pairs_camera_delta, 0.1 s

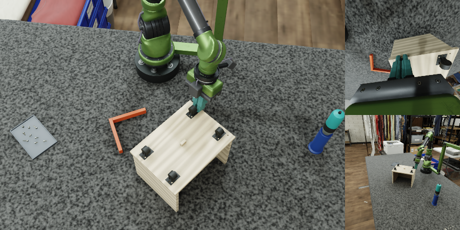R 78 -28 1106, -9 61 79, 70 60 -38, 6. Camera 1108, -1 -53 -85

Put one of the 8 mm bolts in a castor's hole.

position x=+0 y=+0 z=+0 rotation rx=+0.1 ry=+0.0 rz=-0.1 grip=+15
